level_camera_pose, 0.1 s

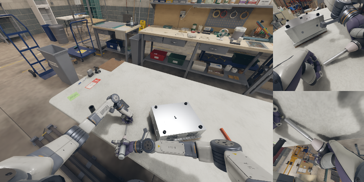R -139 642 218, -95 -23 20, -26 95 -15, 0, tips 16 41 123, 17 49 125, 6 42 76, -10 39 73, -22 37 71. L -68 711 376, -3 93 -37, -100 0 7, 0, tips 18 -40 106, 19 -53 107, 6 -44 64, -11 -42 57, -22 -41 52. Base. Camera 1467, 0 69 72, 100 0 0
R465661305405477520474595485000t500500500i500500500m500500500r500500500l500500500 L483678344497593463400500507000t500500500i500500500m500500500r500500500l500500500 B500500500

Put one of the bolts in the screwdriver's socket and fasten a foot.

R465661306405478520474595485000t508529485i507468481m500500496r500501493l501502489 L483679344497593463400500507000t498497499i500503498
